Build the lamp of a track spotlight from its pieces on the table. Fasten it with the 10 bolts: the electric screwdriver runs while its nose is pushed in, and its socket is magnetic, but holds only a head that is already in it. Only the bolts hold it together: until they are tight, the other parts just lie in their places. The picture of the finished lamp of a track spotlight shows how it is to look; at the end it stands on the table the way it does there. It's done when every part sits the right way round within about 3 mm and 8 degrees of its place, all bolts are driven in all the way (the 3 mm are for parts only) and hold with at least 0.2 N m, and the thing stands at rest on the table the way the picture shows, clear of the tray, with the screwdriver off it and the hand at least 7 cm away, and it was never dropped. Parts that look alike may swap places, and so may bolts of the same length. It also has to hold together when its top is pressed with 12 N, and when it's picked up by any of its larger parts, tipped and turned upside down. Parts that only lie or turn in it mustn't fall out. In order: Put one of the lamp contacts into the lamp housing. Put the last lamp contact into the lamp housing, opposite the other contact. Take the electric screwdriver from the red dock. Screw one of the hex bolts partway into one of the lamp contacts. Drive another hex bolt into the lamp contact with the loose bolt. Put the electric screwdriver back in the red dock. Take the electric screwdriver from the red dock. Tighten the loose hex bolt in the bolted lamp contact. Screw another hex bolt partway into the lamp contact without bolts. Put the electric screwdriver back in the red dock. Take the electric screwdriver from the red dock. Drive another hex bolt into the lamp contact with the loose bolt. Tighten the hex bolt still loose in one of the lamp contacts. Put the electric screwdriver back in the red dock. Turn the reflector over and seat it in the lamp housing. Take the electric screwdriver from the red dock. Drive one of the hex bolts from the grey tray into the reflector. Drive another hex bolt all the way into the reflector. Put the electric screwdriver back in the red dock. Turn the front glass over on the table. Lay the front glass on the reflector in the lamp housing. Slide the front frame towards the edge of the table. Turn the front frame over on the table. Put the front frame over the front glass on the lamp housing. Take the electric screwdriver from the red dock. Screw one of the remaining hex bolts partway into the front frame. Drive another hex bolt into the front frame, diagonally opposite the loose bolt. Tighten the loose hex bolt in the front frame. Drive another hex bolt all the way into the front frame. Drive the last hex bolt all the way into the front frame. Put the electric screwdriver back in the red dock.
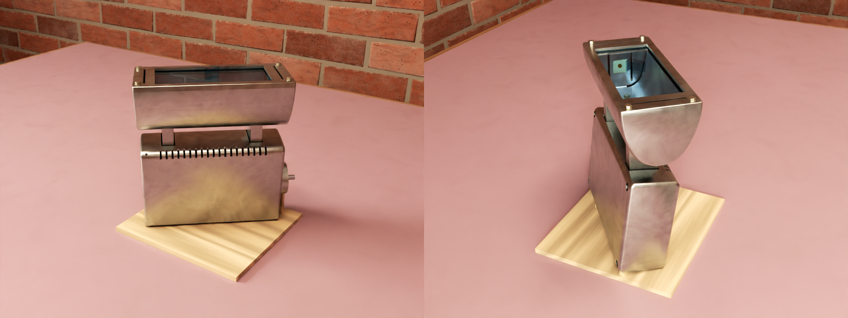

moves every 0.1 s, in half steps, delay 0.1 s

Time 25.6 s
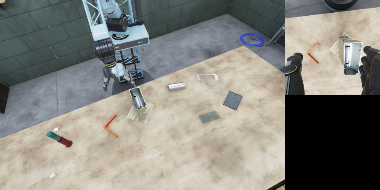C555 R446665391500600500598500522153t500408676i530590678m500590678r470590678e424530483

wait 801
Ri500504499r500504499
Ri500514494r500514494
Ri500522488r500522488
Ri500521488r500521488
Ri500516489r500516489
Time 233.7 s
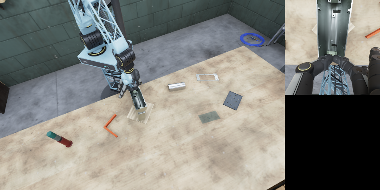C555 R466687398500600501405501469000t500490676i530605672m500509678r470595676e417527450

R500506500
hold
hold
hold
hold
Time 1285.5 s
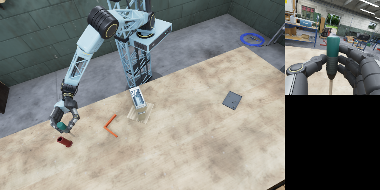C555 R382665324522506403404481477026t500474675i530523678m500523677r470523678e446582422

R603506505502478514500
R605506504502478514500e551486488
R603508505502476514500
R603508508502476514500
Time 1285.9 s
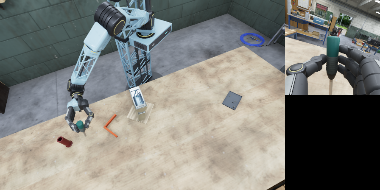C555 R405667325536511407412472462026t500474675i530523678m500523677r470523678e456579420

R602506509502478514500
R602508509504478516500e555486492
R602510509504478516500
R603510511502478514500
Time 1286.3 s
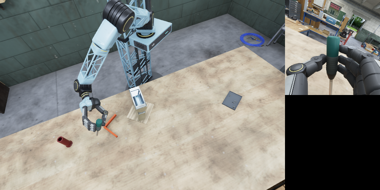C555 R427670327548518414422463449026t500474675i530523678m500523677r470523678e468575419

R601508515502478514500
R600508516502478514500e558486501
R601508515502478514500
R603510516505478514500
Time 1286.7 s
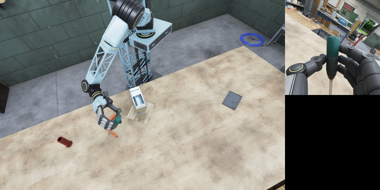C555 R449672331559525423436456437026t500474675i530523678m500523677r470523678e480571419

R600508519505478514500
R598510520502478514500e561486506
R598510520502478514500
R600510522502478514500
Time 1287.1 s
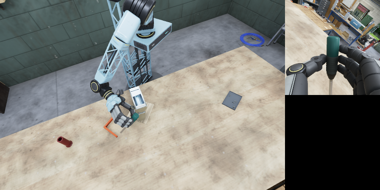C555 R471675335567533433451452427026t500474675i530523678m500523677r470523678e493568421

R598508523502478514500e562484513
R598510523502478514500
R598512523502478514500
R598512526504480516500
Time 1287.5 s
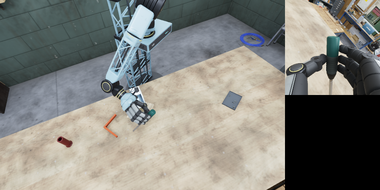C555 R493678340573541445469449420026t500474675i530523678m500523677r470523678e506564425

R597510527504480516500e566486524
R598510526502478514500
R600512528504478513500
R598512529504480513500
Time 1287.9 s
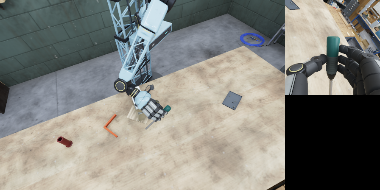C555 R514681346575551458487448415026t500474675i530523678m500523677r470523678e520561430

R598512532502480514500e564490531
R596514533504480516500
R598514532504480516500
R596512533502478514500
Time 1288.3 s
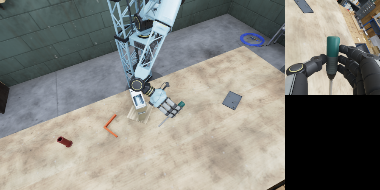C555 R535684354574560470506450414026t500474675i530523678m500523677r470523678e533559437

R596512533501478516500e561496536
R598514535501480516500
R598514537502480514500
R595514537502480514500
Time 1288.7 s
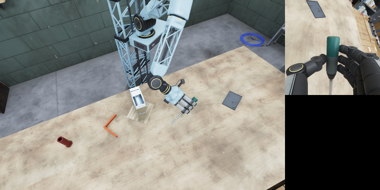C555 R557688362571568482525452416026t500474675i530523678m500523677r470523678e545558445

R593514539504478516500e557502540
R596514542504478516500
R595514543502480514500
R590514544502480514500e552506541
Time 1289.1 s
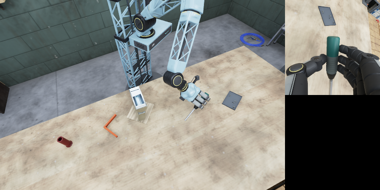C555 R577692370565576495543458420026t500474675i530523678m500523677r470523678e556558453

R590514544502480514500
R593516544501478516500
R590516544501478516500e552516541
R590516544502480514500
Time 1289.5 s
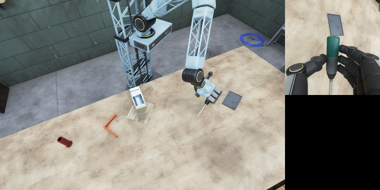C555 R597696380556583506560465428026t500474675i530523678m500523677r470523678e568561462

R592518546502480514500
R587518547502480514500e552528539
R589520548502478514500
R592520551502478514500
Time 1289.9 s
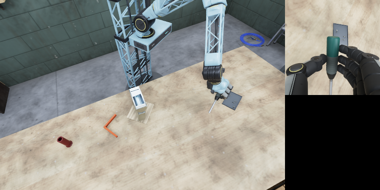C555 R616700391545588516574474438026t500474675i530523678m500523677r470523678e579567470

R589520548501480516500e551536537
R587520550501478516500
R589522554502478514500
R587522553502480514500e547550533
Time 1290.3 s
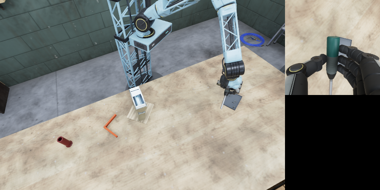C555 R635705402531592524585484450026t500474675i530523678m500523677r470523678e589575477

R584522553502480514500
R582526552502478514500
R569528542502482511500e536556518
R558530533501486510500
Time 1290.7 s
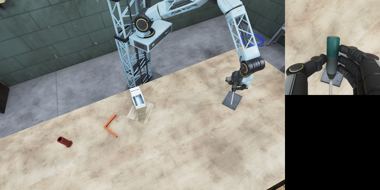C555 R652711413516594529593495464026t500474675i530523678m500523677r470523678e598588483

R549532526501488507500
R535530517501490504500
R520526506500494503500
R507522502
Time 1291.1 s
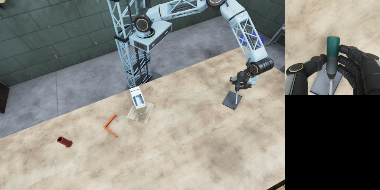C555 R660718417509595531596500471026t500474675i530523678m500523677r470523678e602597483

R500518497
R496512496
R500504497
R500500500
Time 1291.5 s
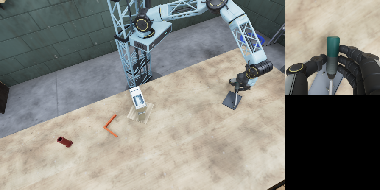C555 R660721416509595531596500471026t500474675i530523678m500523677r470523678e602599482

hold
hold
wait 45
R500498494
R499498490
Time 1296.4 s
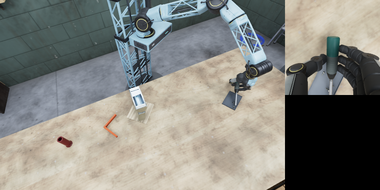C555 R660721416510595531596500471026t500474675i530523678m500523677r470523678e602599482

R499500487499502501500
R499502484
R498506489
R495510494
